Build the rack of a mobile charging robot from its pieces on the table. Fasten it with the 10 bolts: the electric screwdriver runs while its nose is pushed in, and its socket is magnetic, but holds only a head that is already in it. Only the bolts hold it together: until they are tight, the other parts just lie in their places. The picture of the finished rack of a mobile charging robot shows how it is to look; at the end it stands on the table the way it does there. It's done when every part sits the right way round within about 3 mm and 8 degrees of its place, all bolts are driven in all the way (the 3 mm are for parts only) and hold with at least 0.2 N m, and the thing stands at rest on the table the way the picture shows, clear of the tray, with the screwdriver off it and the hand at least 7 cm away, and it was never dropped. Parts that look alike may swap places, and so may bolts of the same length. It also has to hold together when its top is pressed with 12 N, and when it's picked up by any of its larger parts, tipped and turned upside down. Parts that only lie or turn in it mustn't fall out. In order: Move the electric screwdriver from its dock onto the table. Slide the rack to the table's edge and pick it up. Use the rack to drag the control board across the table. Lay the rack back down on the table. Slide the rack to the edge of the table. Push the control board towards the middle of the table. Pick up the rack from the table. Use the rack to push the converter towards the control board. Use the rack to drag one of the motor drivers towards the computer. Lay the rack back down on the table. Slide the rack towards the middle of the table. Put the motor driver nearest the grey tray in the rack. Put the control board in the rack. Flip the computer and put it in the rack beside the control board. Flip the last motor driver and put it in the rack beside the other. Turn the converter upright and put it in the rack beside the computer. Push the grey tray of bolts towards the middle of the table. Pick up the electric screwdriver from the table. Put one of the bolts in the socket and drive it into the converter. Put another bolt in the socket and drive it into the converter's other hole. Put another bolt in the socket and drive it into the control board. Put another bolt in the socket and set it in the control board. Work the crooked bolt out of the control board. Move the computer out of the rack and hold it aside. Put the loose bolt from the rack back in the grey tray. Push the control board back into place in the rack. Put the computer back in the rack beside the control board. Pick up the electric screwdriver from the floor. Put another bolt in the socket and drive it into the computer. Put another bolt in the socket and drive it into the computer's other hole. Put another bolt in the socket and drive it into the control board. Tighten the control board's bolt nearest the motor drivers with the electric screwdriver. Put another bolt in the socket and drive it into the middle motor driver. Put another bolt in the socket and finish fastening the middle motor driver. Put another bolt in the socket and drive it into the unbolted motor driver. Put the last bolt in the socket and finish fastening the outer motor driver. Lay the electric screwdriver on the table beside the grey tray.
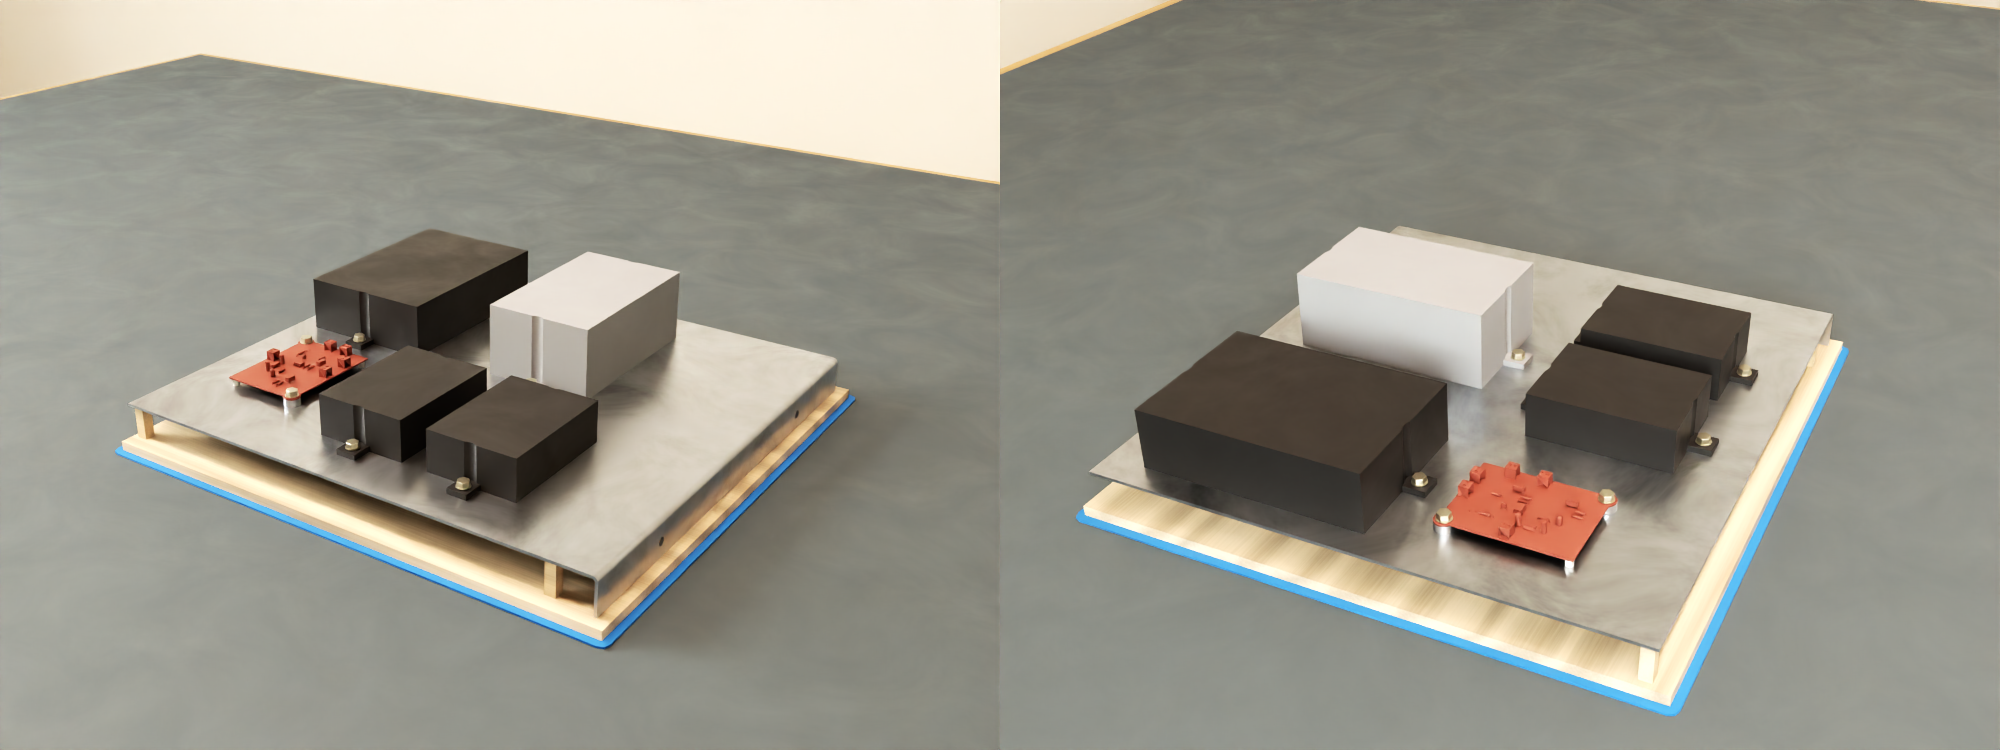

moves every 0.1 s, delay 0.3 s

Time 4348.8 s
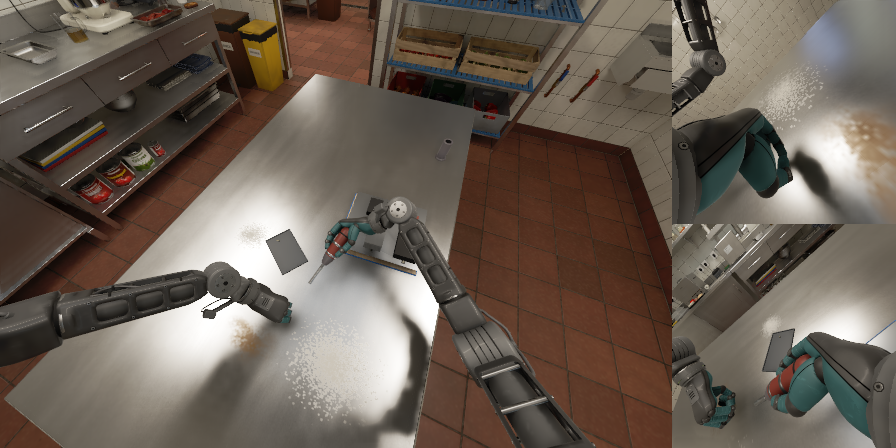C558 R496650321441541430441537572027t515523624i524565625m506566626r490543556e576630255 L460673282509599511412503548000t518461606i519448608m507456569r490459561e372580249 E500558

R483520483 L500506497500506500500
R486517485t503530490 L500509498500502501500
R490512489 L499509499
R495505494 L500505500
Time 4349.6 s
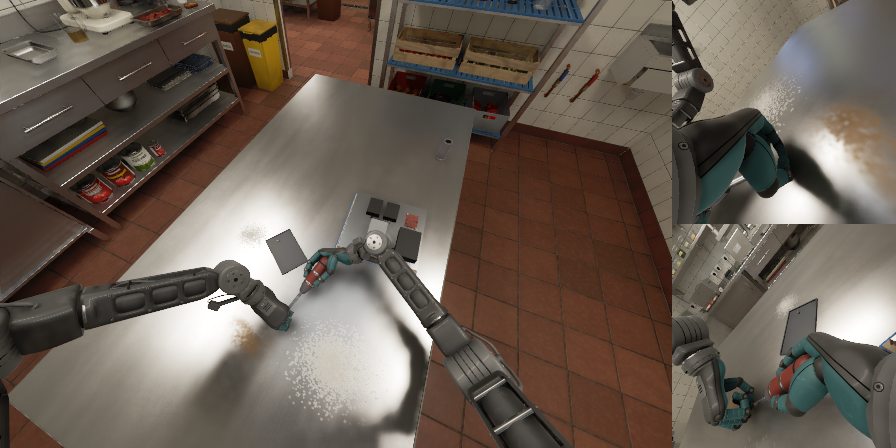C558 R482664306439530427436537568027t515523624i524564625m506566626r490543556e573636247 L460678280511599509425502566000t518461606i519448608m507456569r490459561e375583254 E500558

L500500500
hold
Rt504530490
hold
Ri497485495
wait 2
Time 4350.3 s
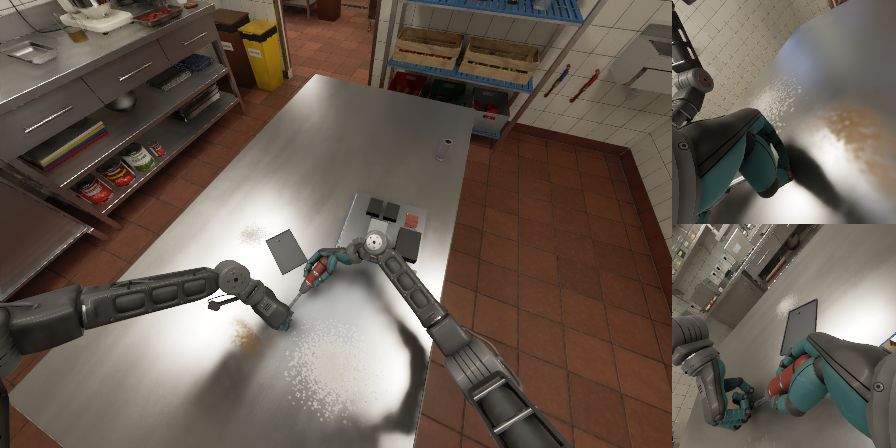C558 R482664306439530427436537568027t515523624i524565625m506566626r490543556e573636247 L460678280511599509425502566000t518461606i519448608m507456569r490459561e375583254 E500558

hold
hold
hold
Rt503530490
hold
hold
hold
Rm500483492
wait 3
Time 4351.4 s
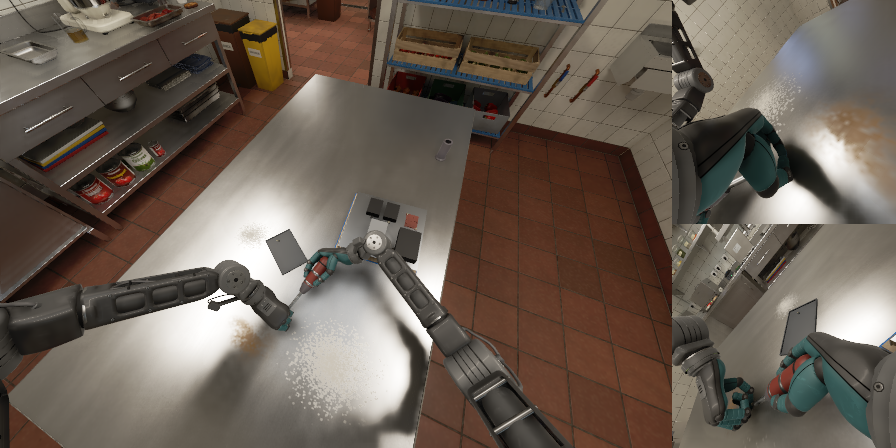C558 R482664306439530427436537568027t515523624i523565625m506566626r490543556e573636247 L460678280511599509425502566000t518461606i519448608m507456569r490459561e375583254 E500558

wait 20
Li500501499
hold
hold
hold
